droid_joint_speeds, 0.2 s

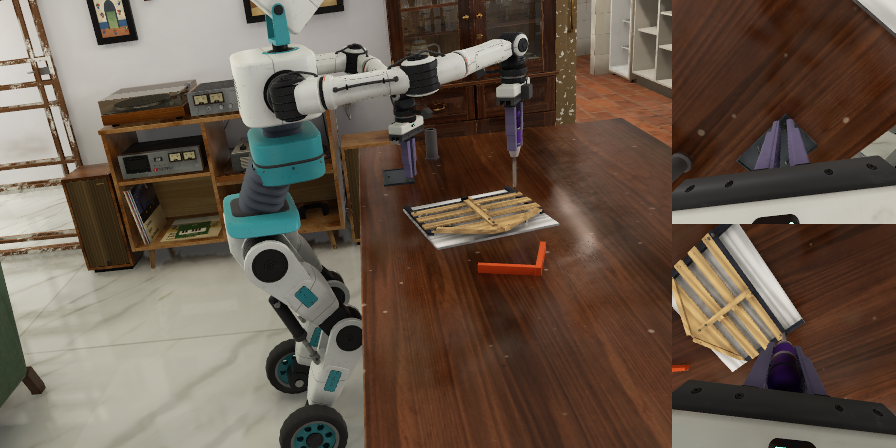R joints 94 22 -89 46 -89 94 -111, 626 -235 156, 0 -1 -100, 70 71 -1, 35. L joints 88 23 -103 101 -95 77 -151, 419 60 32, 0 0 -100, -76 -65 0, 12. Torso joints 310. Base. Camera -128 -1794 663, 14 92 -37, 97 -20 -13

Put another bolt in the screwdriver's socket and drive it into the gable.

[-0.02, -0.01, 0.00, -0.02, 0.00, -0.02, -0.01, 1.00, 0.00, 0.00, 0.00, 0.00, 0.00, 0.00, 0.00, 0.91, 0.000, 0.000, 0.000, 0.00]
